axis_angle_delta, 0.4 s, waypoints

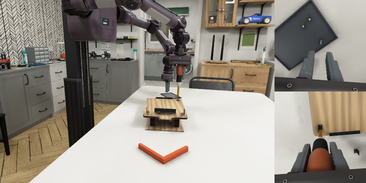R 562 30 204, 0 -2 -100, -95 -30 0, 34. L 430 298 57, 0 0 -100, 3 -100 0, 20. Base. Camera 778 -1045 395, -39 89 -25, 92 40 1

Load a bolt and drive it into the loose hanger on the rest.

right position: -0.1 0.1 -0.5; rotation: 0.88 -0.47 0.05 0.3; gripper: 0.0
left position: 0.0 0.0 0.0; rotation: 0.60 -0.57 -0.56 0.1
base: 0.0 0.0 0.0
